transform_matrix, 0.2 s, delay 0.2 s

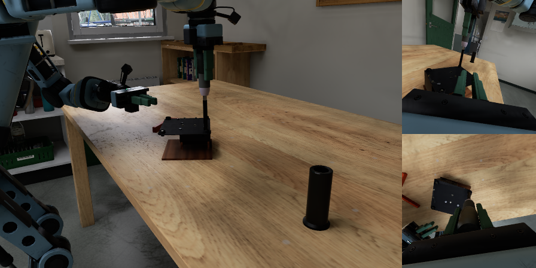R 478 -348 231, 2 0 -100, 0 -100 0, 35. L 393 -179 141, 30 -96 -1, -96 -30 0, 14. Base. Camera 50 -1098 356, 46 83 -31, 87 -49 -2
right matrix: 1.000 0.002 0.016 0.478 0.002 -1.000 -0.001 -0.348 0.016 0.001 -1.000 0.231; gripper: 0.035
left matrix: 0.005 -0.955 0.295 0.393 -0.009 -0.295 -0.955 -0.179 1.000 0.002 -0.011 0.141; gripper: 0.014
base: 0.000 0.000 0.000

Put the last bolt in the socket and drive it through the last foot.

right matrix: 1.000 0.002 0.011 0.479 0.002 -1.000 0.004 -0.352 0.011 -0.004 -1.000 0.229; gripper: 0.000
left matrix: 0.005 -0.955 0.295 0.393 -0.007 -0.295 -0.955 -0.179 1.000 0.002 -0.008 0.141
